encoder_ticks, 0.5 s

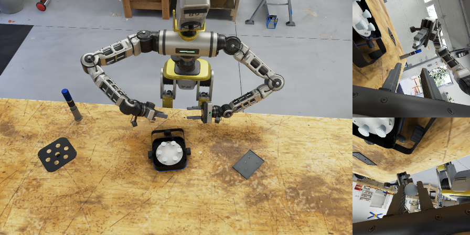R joints 90 57 -106 107 -39 56 -114, 363 -102 169, -27 75 -61, -71 -58 -40, 25. L joints 37 58 -88 116 23 31 -106, 308 29 125, 21 -97 9, -56 -4 83, 40. Torso joints 384. Base. Camera 1158 27 1245, -59 -5 -81, -8 100 0
3077,2692,838,3265,1599,2691,752,25,2471,2709,1042,3365,2310,2399,848,40,384,0,0,2048

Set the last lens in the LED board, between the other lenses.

3163,2491,798,3098,1451,2741,901,0,2829,2796,845,3236,2005,2523,1284,40,384,0,0,2048
